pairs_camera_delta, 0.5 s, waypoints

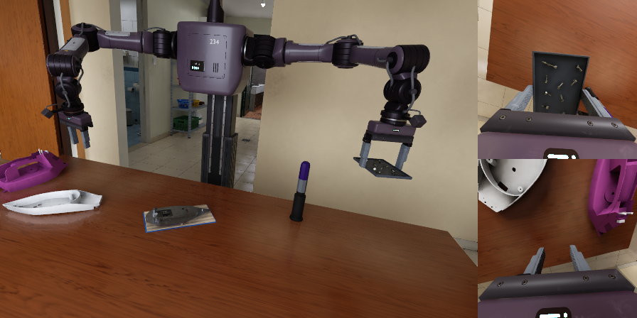R -599 -62 1013, -10 85 51, -91 -29 30, 50. L 408 15 767, -9 94 33, -100 -8 -4, 96. Base. Camera 493, 8 -94 -32

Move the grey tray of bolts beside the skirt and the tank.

R: position x=-1 y=+0 z=+1 grip=+1 | L: position x=-1 y=-4 z=-1 rotation rx=+0.0 ry=+0.0 rz=-0.1 grip=-10 | base forward=+0 left=-148 turn_left=-0.1
